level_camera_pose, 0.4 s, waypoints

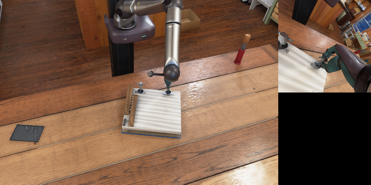R 174 978 951, 8 100 1, 12 -2 99, 9, tips 16 36 123, 23 60 125, 6 61 124, -10 43 56, -22 41 51. Base. Camera 1087, 1 74 68, 100 -1 0
R544744488508600501512498599009t500500500i500500500m500500500r500500500l500500500 B500500500

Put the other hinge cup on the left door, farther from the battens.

R545746487500600502508498600000t502513495i499493498m499494498r499500500l501499501
